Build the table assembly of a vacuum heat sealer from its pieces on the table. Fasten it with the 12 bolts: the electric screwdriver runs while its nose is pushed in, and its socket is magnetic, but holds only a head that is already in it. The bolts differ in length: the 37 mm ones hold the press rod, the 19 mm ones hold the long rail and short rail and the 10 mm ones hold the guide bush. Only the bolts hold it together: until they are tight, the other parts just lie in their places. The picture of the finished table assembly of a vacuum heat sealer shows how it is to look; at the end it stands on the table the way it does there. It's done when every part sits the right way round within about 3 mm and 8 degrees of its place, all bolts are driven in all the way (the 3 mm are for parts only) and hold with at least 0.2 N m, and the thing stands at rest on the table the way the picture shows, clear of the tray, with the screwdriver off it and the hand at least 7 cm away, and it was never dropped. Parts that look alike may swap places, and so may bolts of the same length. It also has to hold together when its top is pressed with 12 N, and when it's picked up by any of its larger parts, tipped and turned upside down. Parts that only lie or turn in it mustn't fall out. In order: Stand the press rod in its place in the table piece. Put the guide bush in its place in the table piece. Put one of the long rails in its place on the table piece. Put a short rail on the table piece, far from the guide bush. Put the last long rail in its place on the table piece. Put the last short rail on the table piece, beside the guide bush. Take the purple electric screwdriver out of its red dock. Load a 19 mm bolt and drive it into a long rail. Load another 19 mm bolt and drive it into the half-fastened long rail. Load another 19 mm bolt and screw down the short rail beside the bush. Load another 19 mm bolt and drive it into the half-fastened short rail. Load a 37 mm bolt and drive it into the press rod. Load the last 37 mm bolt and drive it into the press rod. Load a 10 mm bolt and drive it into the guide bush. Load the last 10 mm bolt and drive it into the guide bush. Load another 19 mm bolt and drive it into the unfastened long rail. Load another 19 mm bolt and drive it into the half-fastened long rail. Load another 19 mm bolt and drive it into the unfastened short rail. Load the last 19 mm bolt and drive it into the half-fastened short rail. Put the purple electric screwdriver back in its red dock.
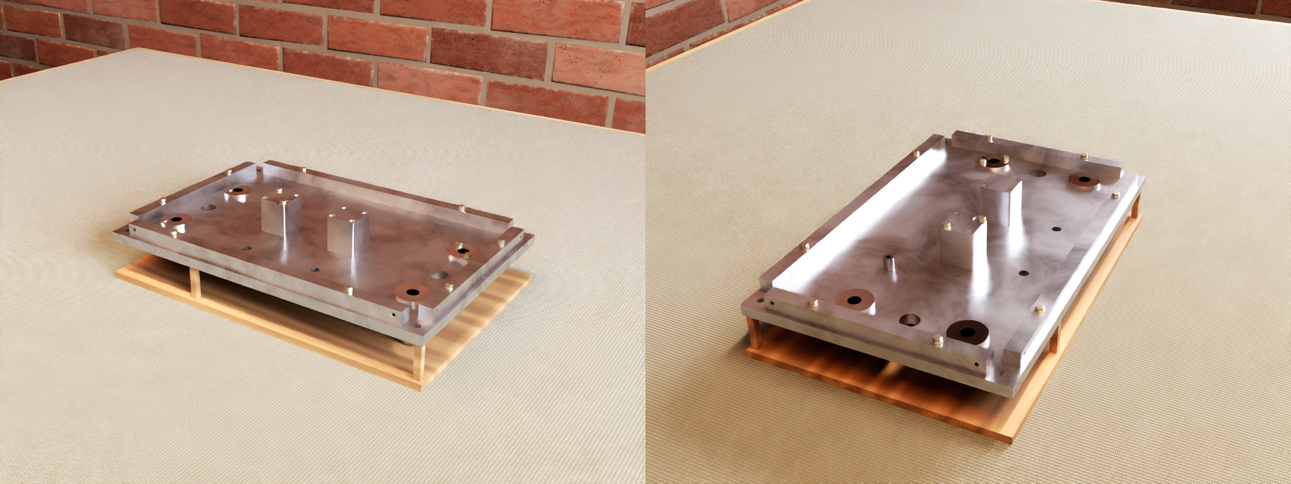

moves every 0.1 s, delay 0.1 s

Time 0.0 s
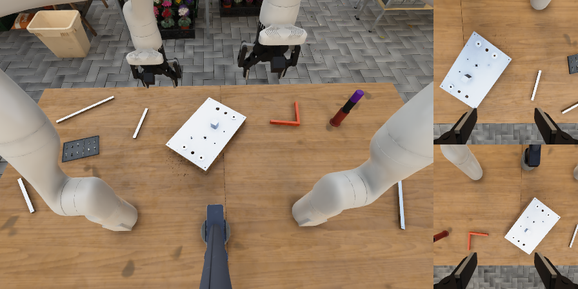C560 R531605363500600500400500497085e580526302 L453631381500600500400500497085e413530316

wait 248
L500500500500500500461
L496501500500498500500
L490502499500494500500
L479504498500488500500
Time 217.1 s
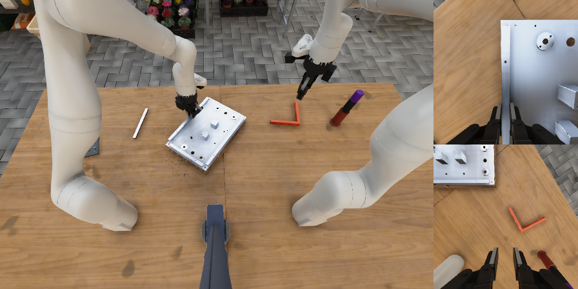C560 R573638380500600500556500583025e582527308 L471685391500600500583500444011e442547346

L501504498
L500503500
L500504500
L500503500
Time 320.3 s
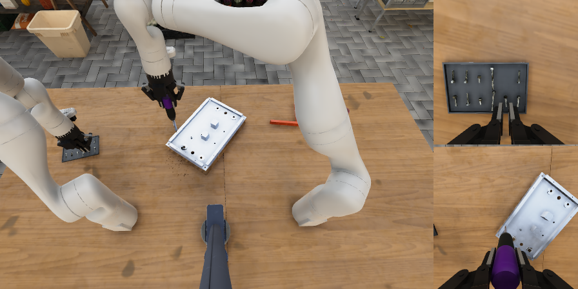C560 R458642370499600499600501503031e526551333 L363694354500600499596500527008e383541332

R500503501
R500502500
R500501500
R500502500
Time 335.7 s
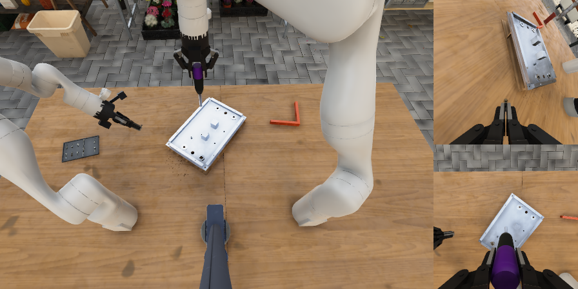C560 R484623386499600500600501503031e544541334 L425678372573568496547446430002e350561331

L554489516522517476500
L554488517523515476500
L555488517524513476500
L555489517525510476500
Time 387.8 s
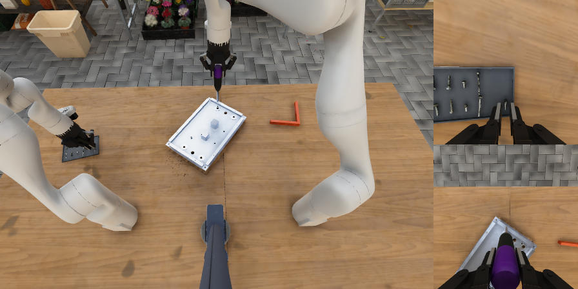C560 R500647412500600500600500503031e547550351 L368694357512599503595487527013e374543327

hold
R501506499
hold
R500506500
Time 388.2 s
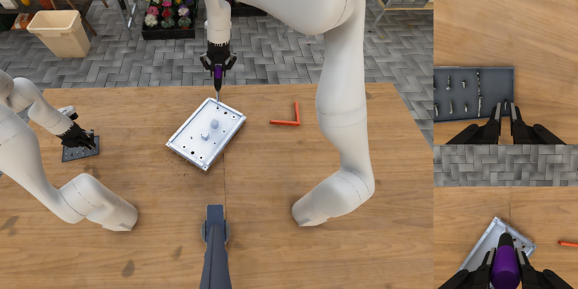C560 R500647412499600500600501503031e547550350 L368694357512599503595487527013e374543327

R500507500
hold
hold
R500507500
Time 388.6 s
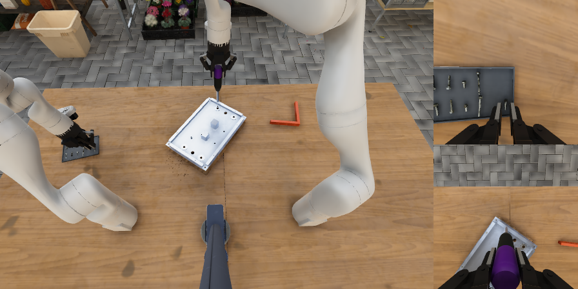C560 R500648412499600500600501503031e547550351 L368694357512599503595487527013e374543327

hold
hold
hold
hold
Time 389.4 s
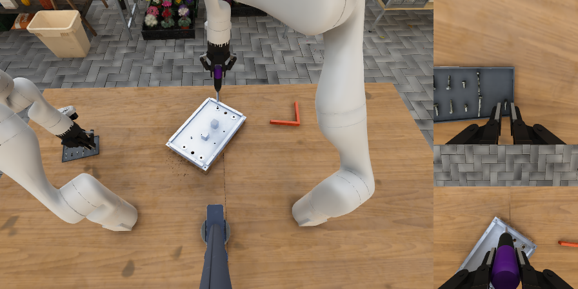C560 R500648412499600500600501503031e546550351 L368694357512599503595487527013e374543327

R500508500
R500507499
hold
hold
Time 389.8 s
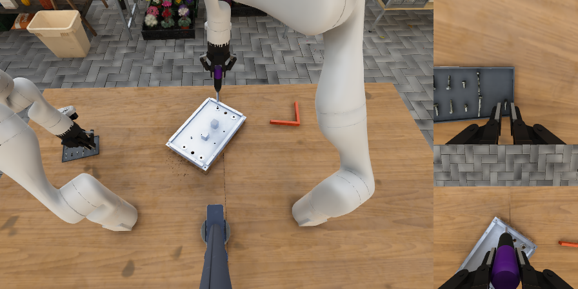C560 R500648412499600500600501503031e547550351 L368694357512599503595487527013e374543327

R500508500
hold
hold
hold
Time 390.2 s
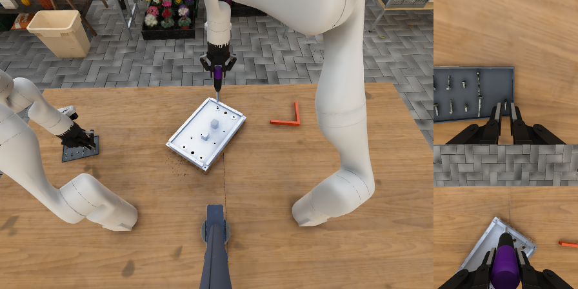C560 R500648412499600500600501503031e546550351 L368694357512599503595487527013e374543327

hold
hold
R501508500
hold
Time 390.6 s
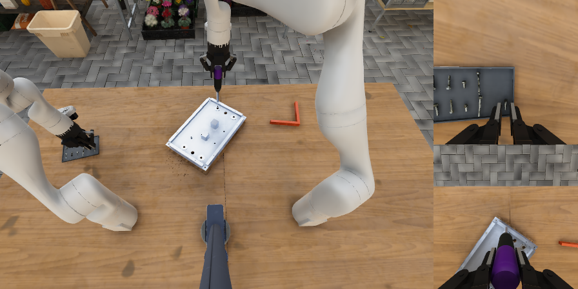C560 R500649412499600500600501503031e546550351 L368694357512599503595487527013e374543327

hold
R500508500
hold
hold
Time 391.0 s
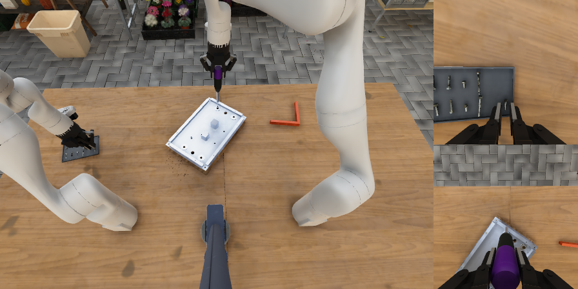C560 R500649412499600500600501503031e546550351 L368694357512599503595487527013e374543327

hold
hold
hold
hold
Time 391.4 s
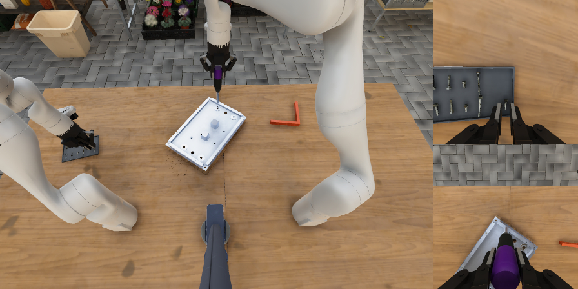C560 R500649412499600500600501503031e546550351 L368694357512599503595487527013e374543327

hold
R501508499
hold
hold
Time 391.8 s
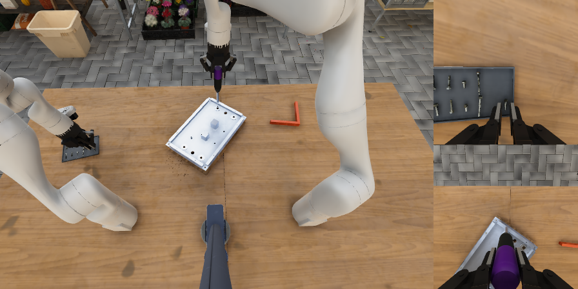C560 R500649412499600500600501504031e547550351 L368694357512599503595487527013e374543327

R500508500
L500503502
L500507504
L500508504
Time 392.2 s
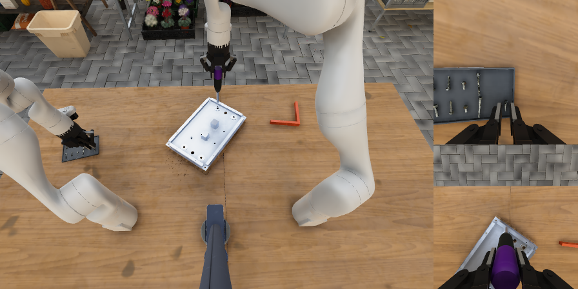C560 R500649412499600500600501503031e546550351 L368695358512599503595487527013e373544328

L500506502
L499505501
L499506500500500501500
L499504499499500503500
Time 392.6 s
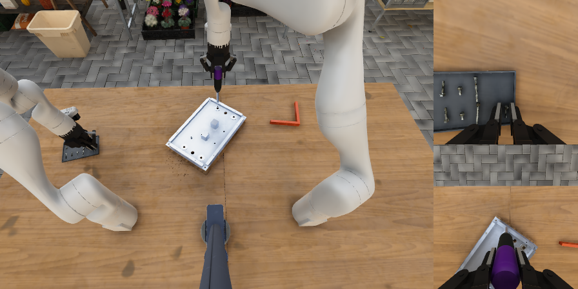C560 R500649412499600500600501503031e546550351 L367698358512599503595488527013e372545330

L499502499499500504500
L497502499499500505500
L496502498498500505500
L495502498498500506500
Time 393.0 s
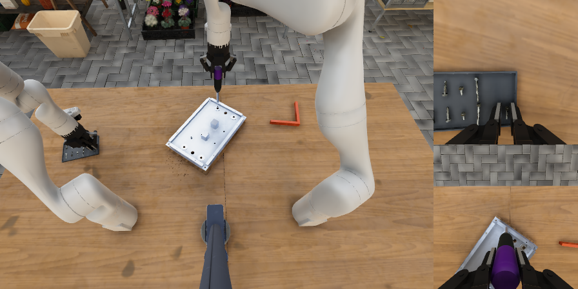C560 R500649412499600500600501503031e546550351 L367697358506600502596494527013e377544333

L495502498498500506495
L499500499499500504500
hold
L500500500500500501497
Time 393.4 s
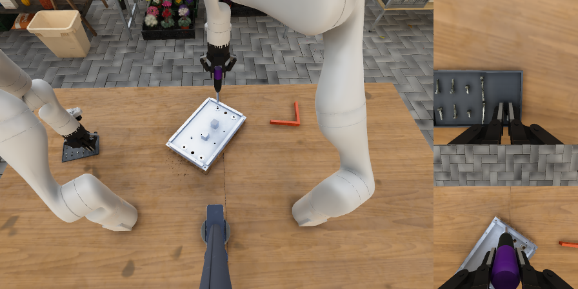C560 R500649412499600500600501503031e546550351 L366698357501600500596499527006e381544336

hold
hold
L500500501500500500504
hold
L500499500
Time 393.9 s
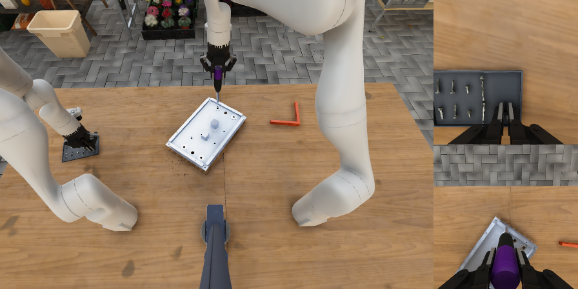C560 R500649412499600500600501503031e546550351 L366698358500600500596500527006e382544336

L500498499
L500495498
L501495496
L501495495
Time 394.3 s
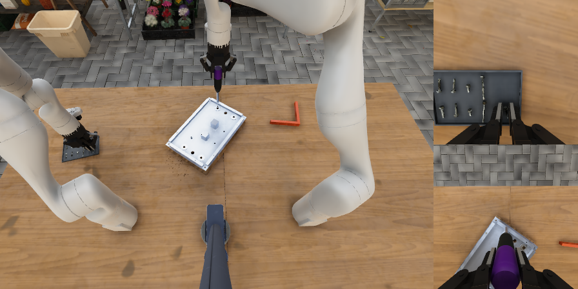C560 R500649412499600500600501503031e546550351 L366697357500600500596500527010e382543335

L502498493
L502499493
hold
hold
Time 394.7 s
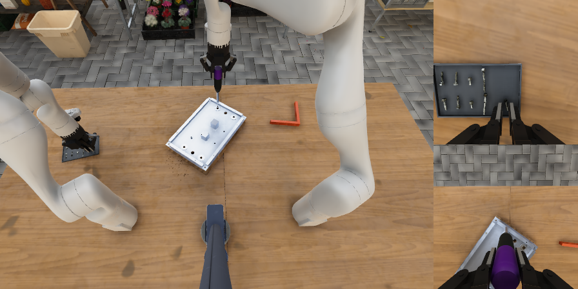C560 R500649412499600500600501503031e546550351 L367696354500600500596500527010e383542333

hold
hold
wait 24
L500500499500498500500
L501501499500496500500
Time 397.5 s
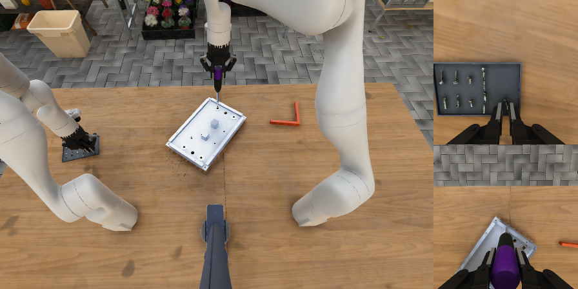C560 R500649412499600500600501503031e546550351 L367696354500600500596500527010e383542333

L501503499500495500500
L501505499500495500500
L501506499
L500506500
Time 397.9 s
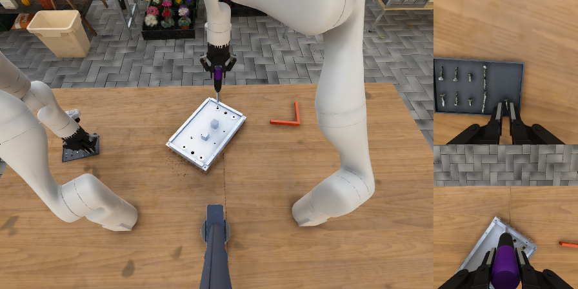C560 R500649412499600500600501503031e546550351 L367697354500600500594500534010e382543335

L500505500
hold
L500502500499500500495
L500502500499500500495
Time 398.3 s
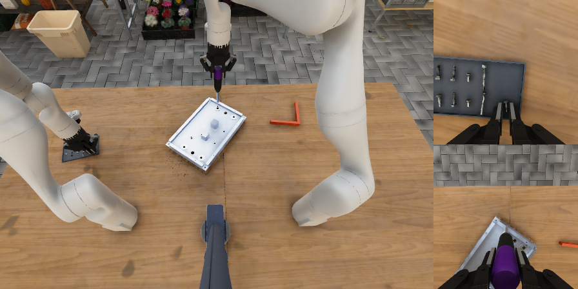C560 R500649412499600500600501503031e546550351 L367698354500600500594500534010e382543335

L500502499500500500495
hold
hold
hold
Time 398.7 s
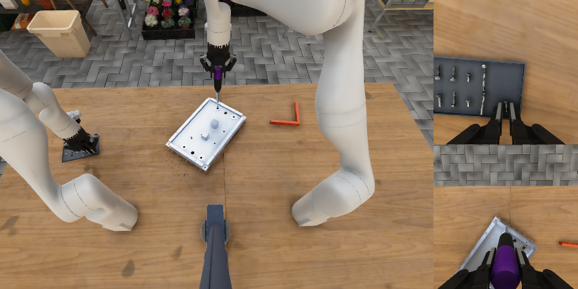C560 R500649412499600500600501503031e546550351 L367698354500600500594500534005e382543335

L500499500
hold
L500502500
hold
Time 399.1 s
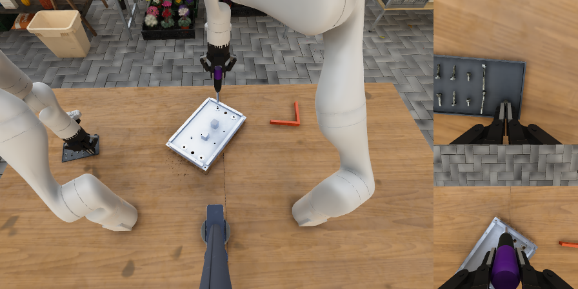C560 R500649412499600500600501503031e546550351 L367698354500600500594500534002e382543335

hold
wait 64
R501506500 L500498500
R501504500 L500493500
R501499500 L503485502500502499500
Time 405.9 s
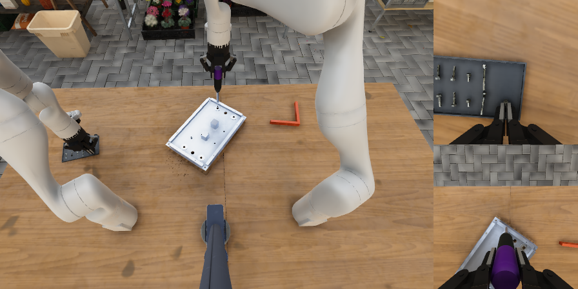C560 R500649412499600500600501503031e547550351 L367698354500600500594500534002e383543334

R500492500 L509479503500505496500
R498483497 L520477506500511492500
R495471492 L530479510501516488500
R491466485 L540484513502520484500
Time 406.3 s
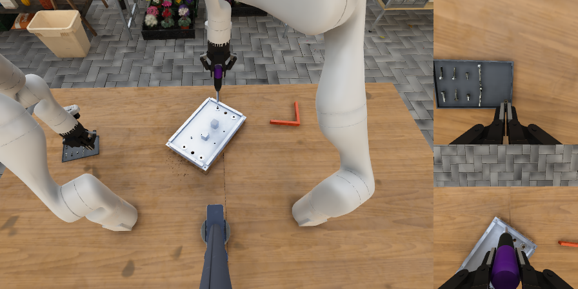C560 R500644411499600500600501503031e547549349 L373689356508600499597493523002e384538326

R489472477 L544489514503523482500
R484475471 L548492514505525480500
R478475467 L548492514507525479500
R477477465 L549492514509525478500
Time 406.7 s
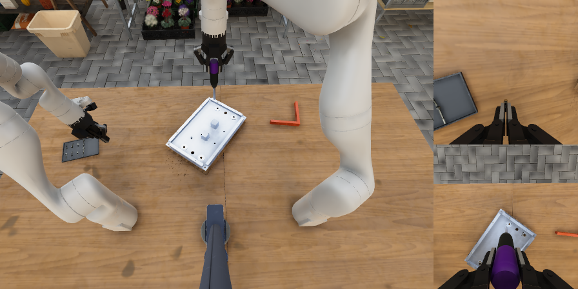C560 R494632401499600500600501503031e546544341 L391684361532595498594468489002e375541325

R479479467 L550491514511524478500
R483482472 L551490514513523477500
R487487478 L552489515515523476500
R492492487 L553489516517522476500
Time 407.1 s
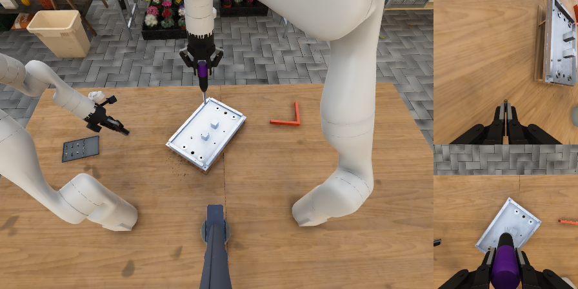C560 R486625388499600501600500503031e544541334 L412680367558582497571448453002e359552328

R496496494 L554489517519521476500
L554489516521519475500
R500500499 L554489516522517475500
R500499500 L553489516524515476500
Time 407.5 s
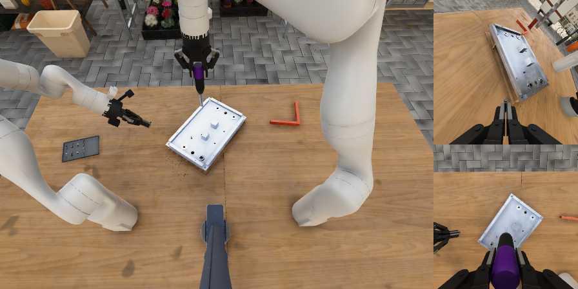C560 R484623386499600500600501503031e544541333 L434676374580559495533448421002e342573335

L552488517525513476500
L552488517525511476500
L552489517525509476500
L551491515523506479500
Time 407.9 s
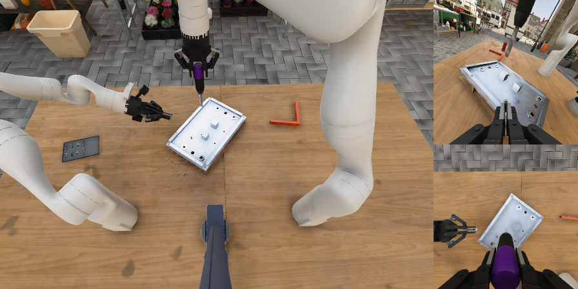C560 R484623386499600500600501503031e544541334 L456671382595532494503474403002e331605345

L548493512518503483500
R500499500 L543495507513502488500
L535498503507501493500e512532519
L525499501503499497500
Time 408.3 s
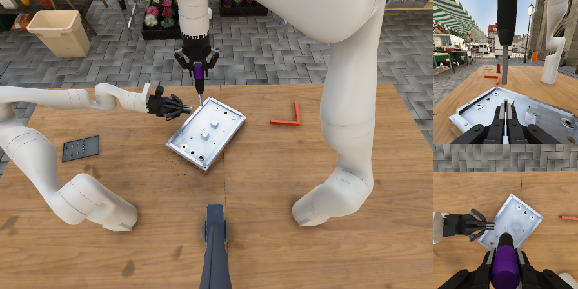C560 R484623386499600500600501503031e544541334 L475669386599513494494499400002e335628354

L517500500501499499500
L510500500
L504500500
hold
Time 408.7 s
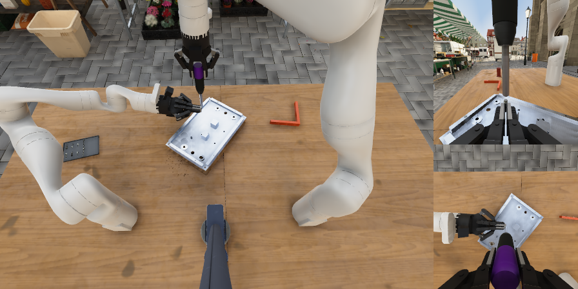C560 R484623386499600500600501503031e544541334 L481668386599511494494500400002e337630357

L500500499
hold
hold
hold
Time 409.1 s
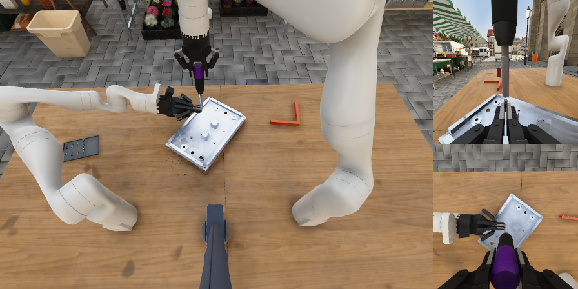C560 R484623386499600500600501503031e544541334 L481668386599511495494500400002e337630357

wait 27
L500499500
L501497500
L501495500
L501494500
L501495500
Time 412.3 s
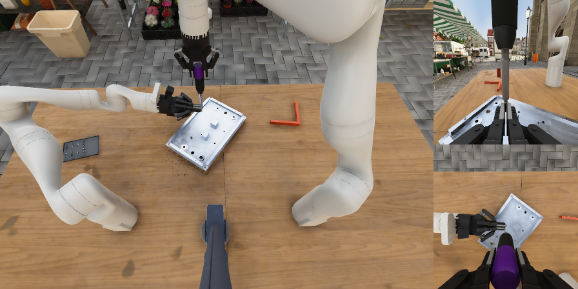C560 R484623386499600500600501503031e544541334 L481667386599511495495500400002e337629357

L500494500
L500492500
L500491500
L501492500
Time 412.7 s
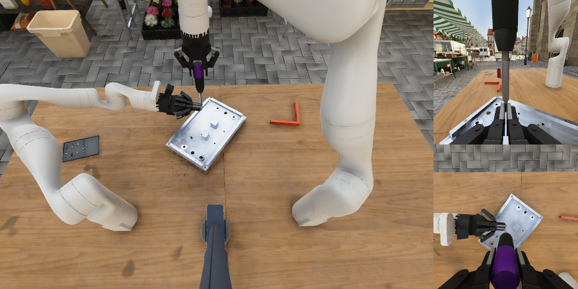C560 R484622386499600501600501503031e544541333 L481665386599512495495500400002e337627357

L501498500
L500504500
hold
L500502500
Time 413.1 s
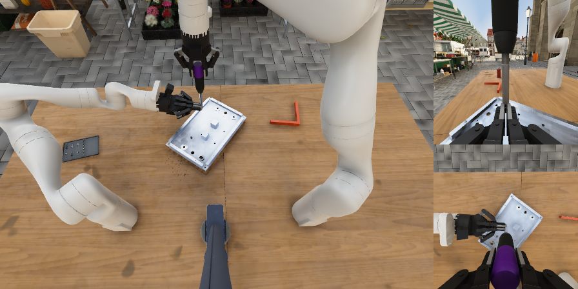C560 R484623386499600500600501503031e544541334 L481665386599512494494500400002e337627357

hold
hold
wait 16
L500499500500500500509
hold
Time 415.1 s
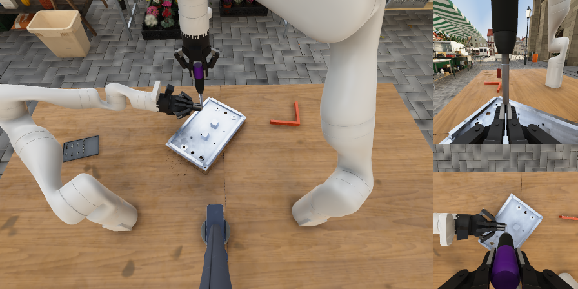C560 R484623386499600500600501503031e544541333 L481666386599511495494500400002e337628357

hold
hold
L499501500
L498501500
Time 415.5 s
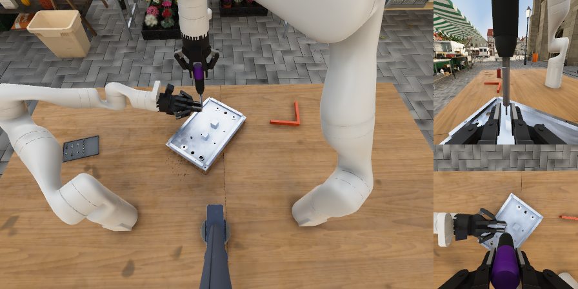C560 R484624386500600500600500503031e544541334 L481665386599512494494500400015e337627357

L495501501
L487500501
L477499501499500501500
R501500501 L466501499495499504500
